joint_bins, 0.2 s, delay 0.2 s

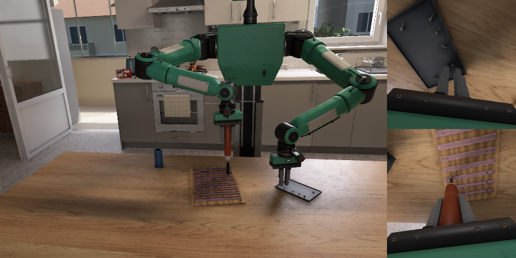R joints 82 31 -103 109 -102 76 68, 501 -91 180, -1 1 -100, 21 -98 -1, 29. L joints 62 30 -96 88 -114 70 78, 559 136 25, 0 0 -100, 25 -97 0, 11. Torso joints 738. Base. Camera 1617 -31 606, -93 -17 -32, -17 99 -4

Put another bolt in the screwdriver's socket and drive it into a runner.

127 128 128 127 127 127 128 0 126 127 128 126 127 127 130 31 128 128 128 128
